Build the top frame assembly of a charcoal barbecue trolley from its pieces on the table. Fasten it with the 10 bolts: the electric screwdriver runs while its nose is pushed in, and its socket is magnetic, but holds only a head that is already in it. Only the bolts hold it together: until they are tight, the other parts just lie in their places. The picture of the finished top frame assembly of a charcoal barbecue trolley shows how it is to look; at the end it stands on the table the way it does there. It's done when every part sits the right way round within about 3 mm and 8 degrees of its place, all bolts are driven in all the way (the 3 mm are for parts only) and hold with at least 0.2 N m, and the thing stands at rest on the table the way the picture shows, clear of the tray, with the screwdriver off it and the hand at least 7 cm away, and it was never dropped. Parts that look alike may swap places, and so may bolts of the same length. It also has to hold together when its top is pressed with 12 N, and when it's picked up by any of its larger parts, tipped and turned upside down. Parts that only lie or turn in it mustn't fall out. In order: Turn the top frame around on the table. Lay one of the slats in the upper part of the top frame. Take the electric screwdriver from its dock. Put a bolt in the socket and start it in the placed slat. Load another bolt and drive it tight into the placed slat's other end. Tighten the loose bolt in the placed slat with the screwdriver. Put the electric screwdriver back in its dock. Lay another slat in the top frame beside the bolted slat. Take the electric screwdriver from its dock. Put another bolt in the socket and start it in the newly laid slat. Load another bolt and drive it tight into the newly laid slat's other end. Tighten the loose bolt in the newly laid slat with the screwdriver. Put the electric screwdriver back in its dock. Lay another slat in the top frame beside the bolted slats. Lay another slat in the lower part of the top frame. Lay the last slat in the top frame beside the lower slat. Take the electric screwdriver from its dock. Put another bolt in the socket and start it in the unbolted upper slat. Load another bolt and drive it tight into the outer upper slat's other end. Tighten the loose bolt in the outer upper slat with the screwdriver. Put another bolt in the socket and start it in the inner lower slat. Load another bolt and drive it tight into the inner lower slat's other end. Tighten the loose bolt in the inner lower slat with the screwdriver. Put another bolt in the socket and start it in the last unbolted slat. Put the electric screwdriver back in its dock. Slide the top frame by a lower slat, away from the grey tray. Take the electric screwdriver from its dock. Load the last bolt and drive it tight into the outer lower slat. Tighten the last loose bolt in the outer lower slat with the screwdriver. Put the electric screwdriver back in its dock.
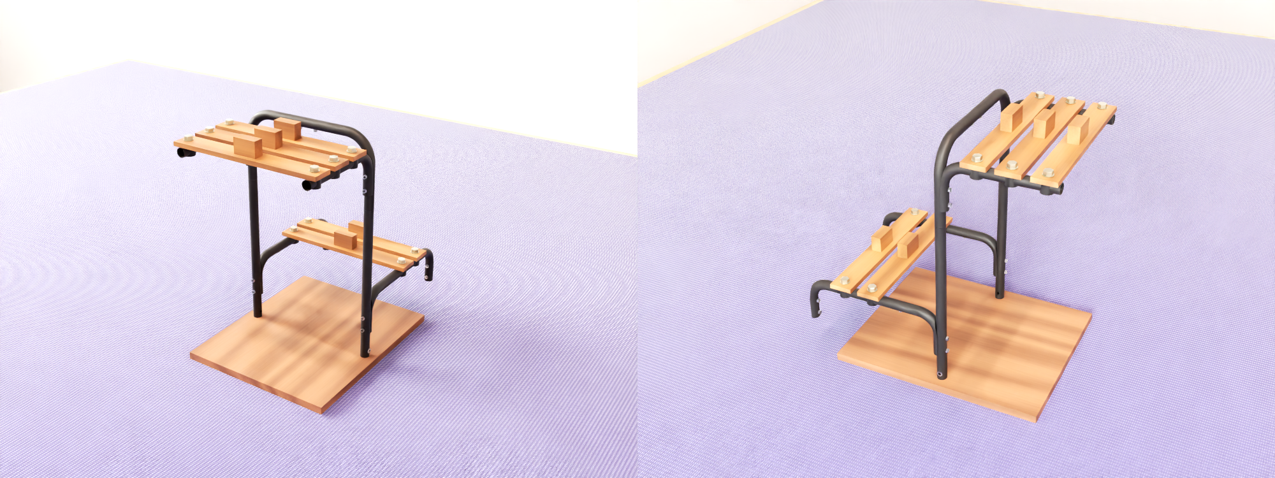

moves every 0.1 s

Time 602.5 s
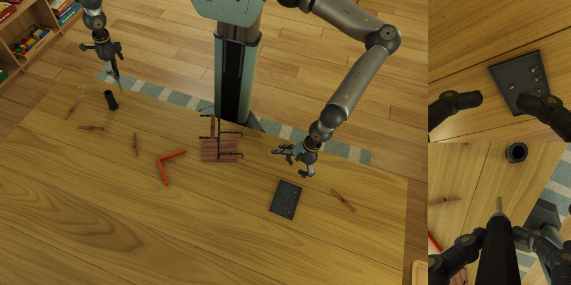C558 R398714473500600499492501600021t500479644i523577645m500518645r477578645e378619538 L578758382485598491562503422031t500525629i523397629m500476631r477398629e634652438

B499443500
B499449500
B500458499
B500467499
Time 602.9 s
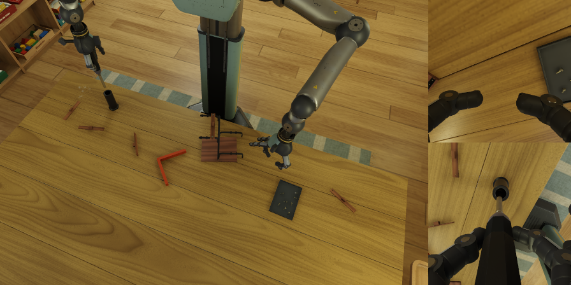C558 R378715482500600499492501600021t500479644i523577645m500518645r477578645e357620547 L558758390485598491562502422031t500525629i523397629m500476631r477398629e613652446

B500478500
B499490500
hold
hold
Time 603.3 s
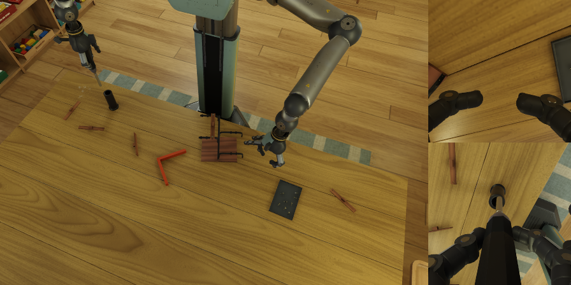C558 R375714483500600499492501600021t500479644i523577645m500518645r477578645e352619549 L555758392485598491562503422031t500525629i523397629m500476631r477398629e608652449

hold
hold
hold
hold
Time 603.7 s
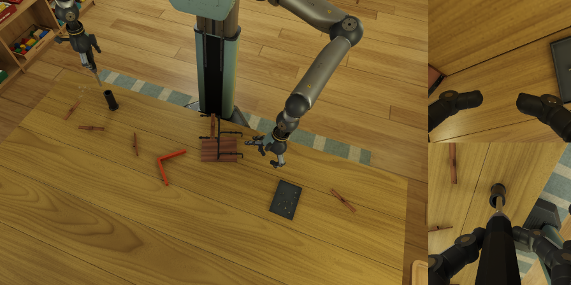C558 R375714483500600499492501600021t500479644i523577645m500518645r477578645e352619549 L555758392485598491562503422031t500525629i523397629m500476631r477398629e608652449

hold
hold
hold
hold
